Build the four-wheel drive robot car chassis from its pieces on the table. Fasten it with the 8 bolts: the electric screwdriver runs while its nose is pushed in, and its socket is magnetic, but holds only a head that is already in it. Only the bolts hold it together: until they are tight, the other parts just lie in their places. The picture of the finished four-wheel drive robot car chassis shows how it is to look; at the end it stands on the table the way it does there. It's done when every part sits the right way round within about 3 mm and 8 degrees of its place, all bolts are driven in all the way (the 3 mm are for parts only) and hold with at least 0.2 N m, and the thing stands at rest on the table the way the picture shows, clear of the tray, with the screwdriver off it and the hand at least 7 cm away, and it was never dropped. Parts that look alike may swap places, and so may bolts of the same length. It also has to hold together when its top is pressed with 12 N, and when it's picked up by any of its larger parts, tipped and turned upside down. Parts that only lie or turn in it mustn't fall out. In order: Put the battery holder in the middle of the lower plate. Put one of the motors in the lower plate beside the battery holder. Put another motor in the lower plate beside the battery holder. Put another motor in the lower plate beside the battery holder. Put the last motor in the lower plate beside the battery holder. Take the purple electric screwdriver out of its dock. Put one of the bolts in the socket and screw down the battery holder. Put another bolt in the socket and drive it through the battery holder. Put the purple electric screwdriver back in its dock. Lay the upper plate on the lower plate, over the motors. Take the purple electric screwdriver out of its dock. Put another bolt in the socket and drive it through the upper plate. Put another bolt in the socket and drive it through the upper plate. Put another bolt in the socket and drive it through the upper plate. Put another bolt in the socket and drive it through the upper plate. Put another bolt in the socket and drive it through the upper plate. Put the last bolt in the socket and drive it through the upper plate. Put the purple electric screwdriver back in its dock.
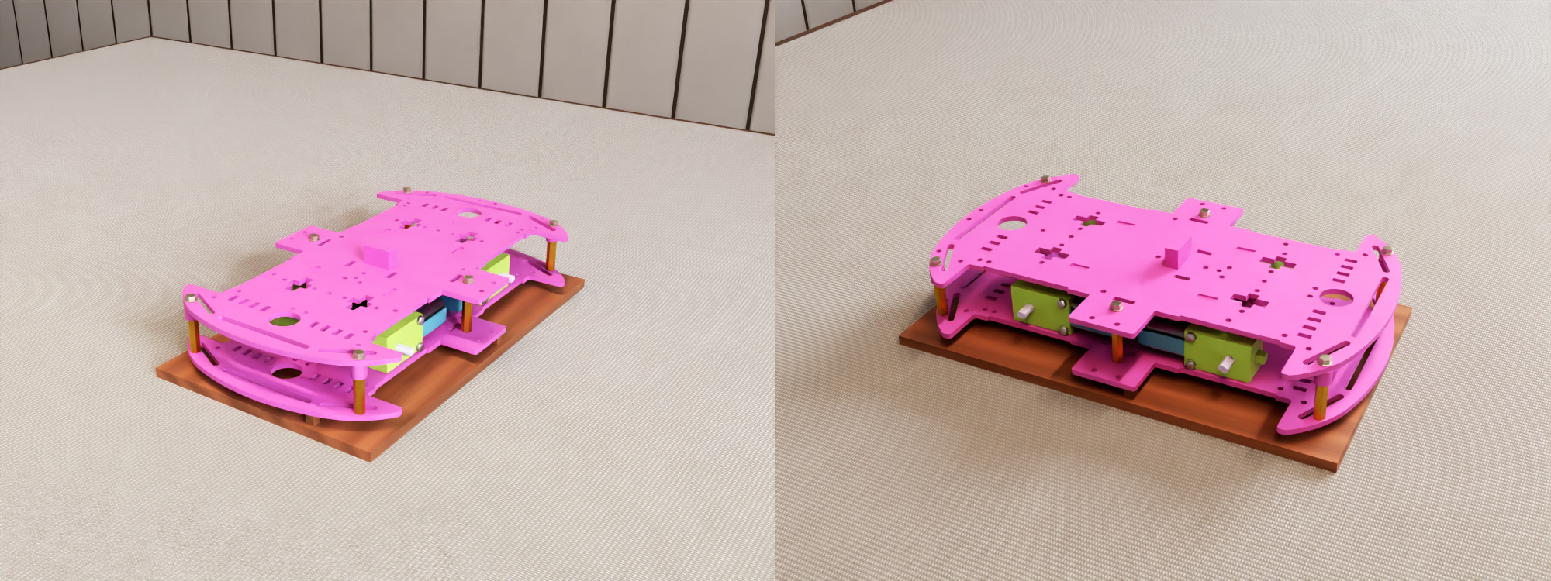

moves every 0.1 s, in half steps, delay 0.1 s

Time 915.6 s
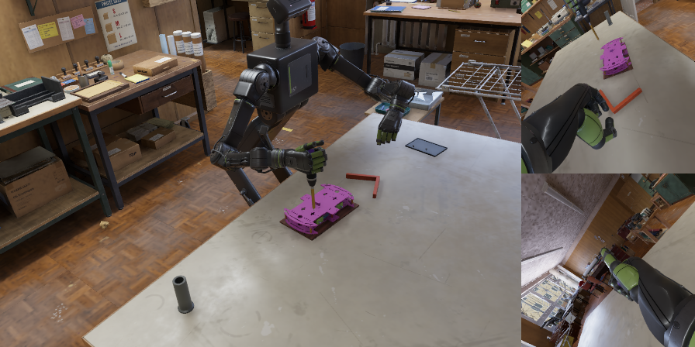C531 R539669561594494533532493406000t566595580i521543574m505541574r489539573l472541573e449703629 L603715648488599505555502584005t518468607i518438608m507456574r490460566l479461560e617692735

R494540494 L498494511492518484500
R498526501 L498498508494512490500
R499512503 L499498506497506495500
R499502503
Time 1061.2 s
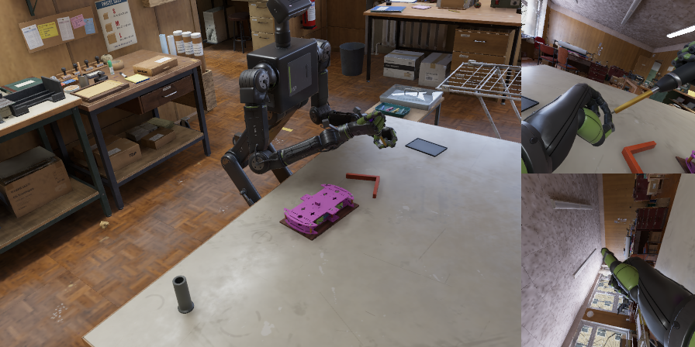C531 R596666629567436537557511418000t565595580i522541573m505540573r488538572l472541573e484724649 L609721648488539409410535527000t518459606i519449607m507456565r490458558l479459553e557729763

Lt500497498
hold
Lt500496498
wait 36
Li500502499m500500501r500500501l501500501
Lt500499499i500501500m500501503r500500502l500500502
Lt500503500i500497500m500501505
Lt500509501i499490500m499500505r500500502
Lt500509501i499489500m499500505r500500502l500500502
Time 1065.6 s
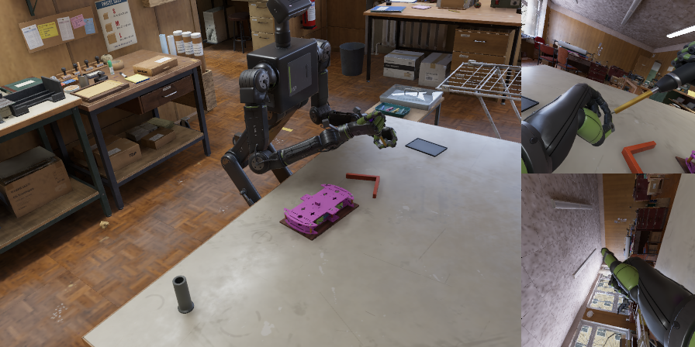C531 R596666629567436537557511418000t565595580i522541573m505540573r488538572l472541573e484724649 L609721648488539409410535527000t518460606i519447607m507457570r490458561l478460555e557729763

Lt500506500i499493500m500500502
Lm500500502r500500502
L501496509r500500502l500500502
L502492515
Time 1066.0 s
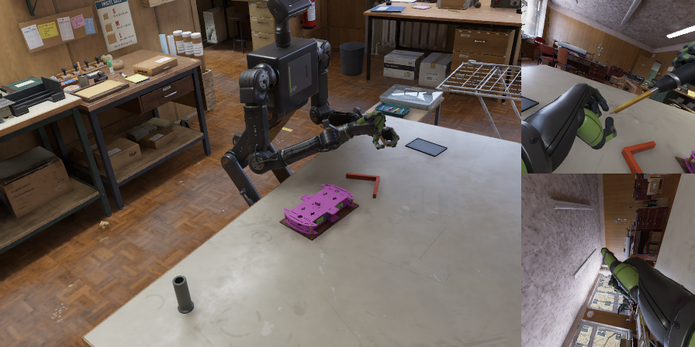C531 R596666629567436537556511418000t565595580i522541573m505540573r488538572l472541573e484724649 L609721648488539409410535527005t518467607i518438607m506457574r490458563l478460557e557729763

R496490500 L502484529
R492482495 L498476542t500502500i500498500r500502502l501501501
R480470487498500501500 L496476535505512492500
R465458479495500503500 L499484513512528481500t500503500i500498500
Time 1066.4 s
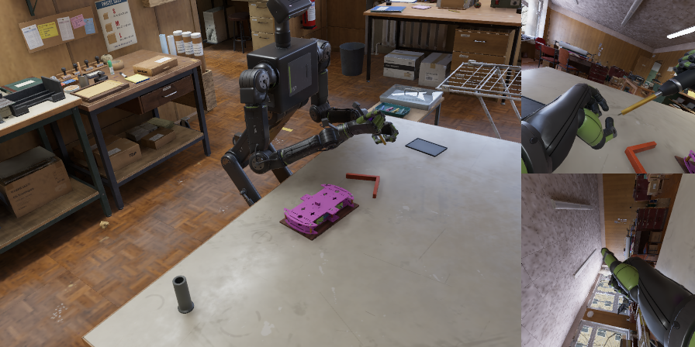C531 R595664627567436537556511418000t565595580i522541573m505540573r488538572l472541573e484724650 L609717655487539409411535528006t518468606i518438607m506456574r490459565l479460559e557729768

R448452471489500509500 L500490500516536473500t499503500i499497500
R430454464483500513500 L501494497519540471500t500503500
R413464460479500518500 L498492497519542471500t499504500i499496500
R404470457477500519500 L495490496518542469500t500503500
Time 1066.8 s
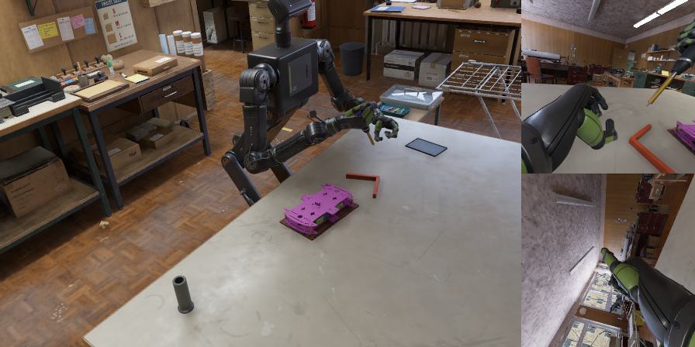C531 R582655621572446543556508417000t565595580i522541573m505540573r488538572l472541573e479724648 L609716655473554420430546555011t517471606i517434607m506456574r490460566l479461559e585721779

R402476461476498518500 L494492494518542469500t499505500i499496500
R400480466476498518500e354400439 L496494493521544470500t500503500i500498500
R402488465477500519500 L497494495521542470500t499505500i499495500e604382474
R405496466475500521500 L498492497518540469500t500502500i500497500e570406465
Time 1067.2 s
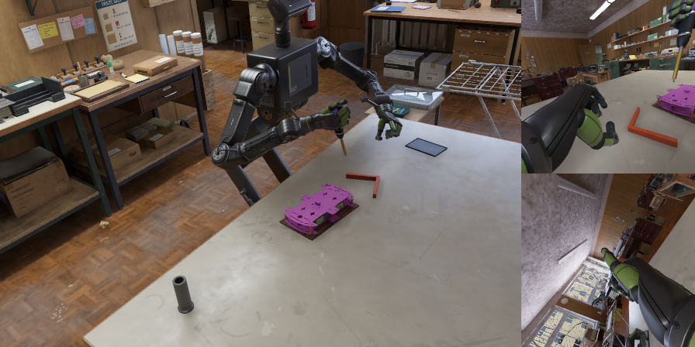C531 R561652612579466551555502417000t565595580i522541573m505540573r488538572l472541573e450706633 L607715654465572440464549579018t517476606i517431608m506456574r490460566l479461559e615698779

R410518470474500519500m500501495 L496492493518542469500t499505500i499495500
R419546473476498518500 L495492492519542471500t500503500i500498500
R436566477479498516500 L490492492519542471500t499505501i499495500
R449572480483500513500r500501496 L487492491518544469500t500503500i500497500
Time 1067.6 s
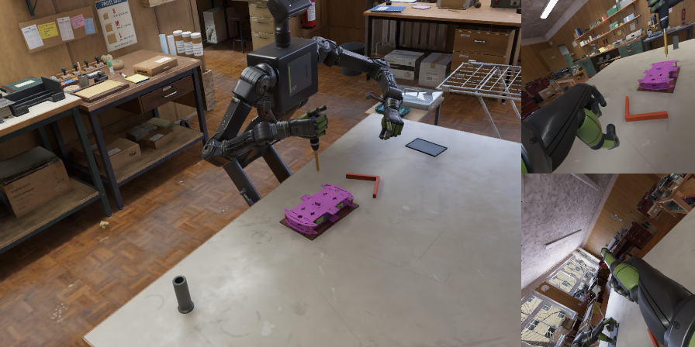C531 R542660606582488556556495417000t565595580i522541573m505539572r488538572l472541573e440706642 L606715654468587462501540592024t516481606i516426608m506456574r490460566l479461559e627682770

R466568488489500509500 L489492490518544469500t499505502i499495502
R482558495493500504500 L489492490519542471500t500502500i500498500
R493544497 L490494492519540471500t499505505i499495505
R500532500 L490496492518540469500t499503503i499497503
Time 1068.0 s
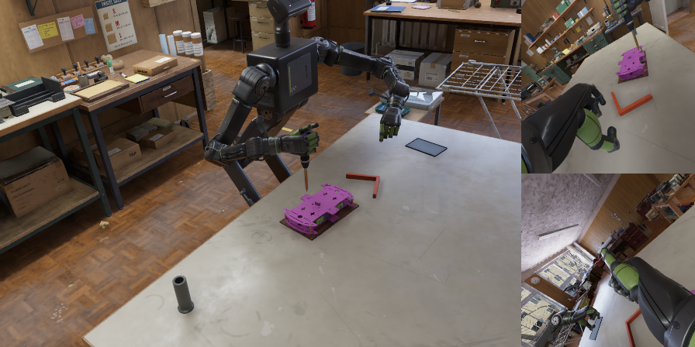C531 R536674604583496556556492417000t565595580i522541573m505539572r488538571l472541573e440711651 L604714652480597484538523590031t516485607i516421608m506456574r490460566l479461559e630677757

R501516502 L490496495516536473500t499505506i499496506
R499504503 L491496496513528480500
L493496497509520485500t500503504i500498504
L496498498505514490500t500501502
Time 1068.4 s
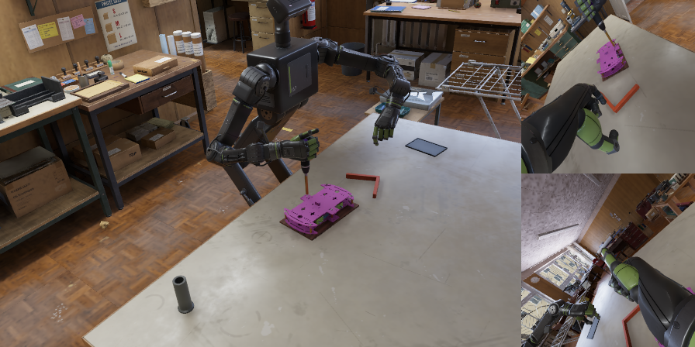C531 R536678603583496556556492417000t565595580i522541573m505539572r488538571l472541573e442713653 L603714651496600498562504579038t515490614i515417615m506456574r490460566l479461559e630671744

R500496504499500503500 L498496501503508493500
hold
R499496503
hold
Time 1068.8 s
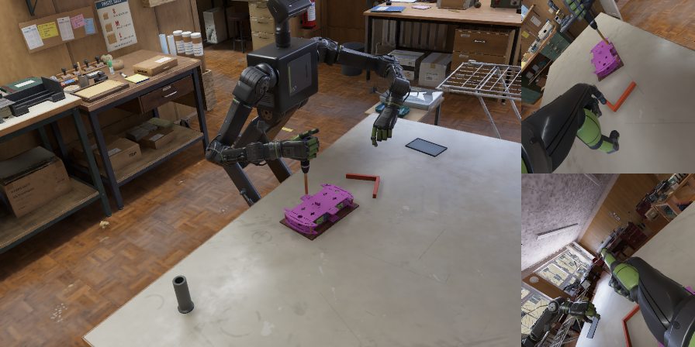C531 R536678603583496556556493417000t565595580i522541573m505539572r488538571l472541573e441712653 L603714651500600500566500575039t515490615i515416616m506456574r490460566l479461559e629669741

hold
hold
hold
L499498503
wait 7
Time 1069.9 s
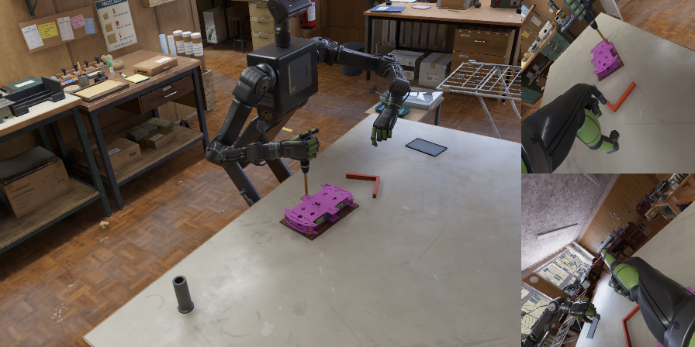C531 R536678603583496556556493417000t565595580i522541573m505539572r488538571l472541573e441712653 L603714651500600500566500575039t515490615i515416616m506456574r490460566l479461559e629669741

R499498503
R501500502
R502502499
R500502500
R499500503
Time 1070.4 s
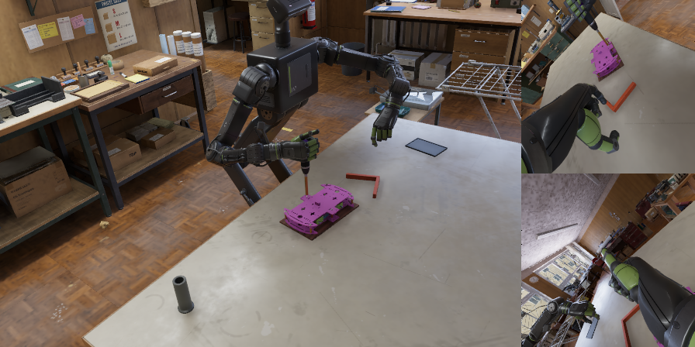C531 R536679603583496556556493417000t565595580i522541573m505539572r488538571l472541573e442713653 L603714651500600500566500575039t515490615i515416616m506456574r490460566l479461559e629669741

R500498504
R500498504 L499498503
R500500504
R500500504
R500500504
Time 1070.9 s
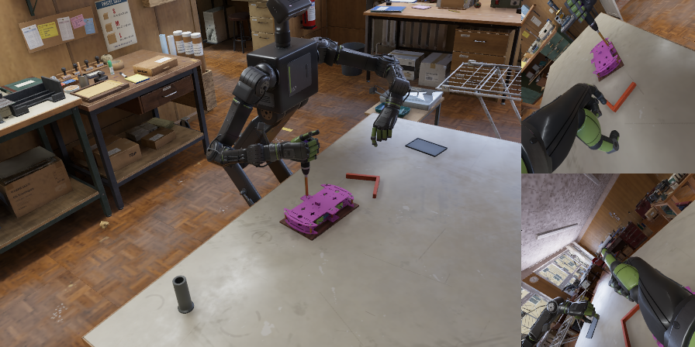C531 R536679603583496556556493417000t565595580i522541573m505539572r488538571l472541573e442713653 L603714650500600500566500575039t515490615i515416616m506456574r490460566l479461559e629669741

hold
R499500503
hold
hold
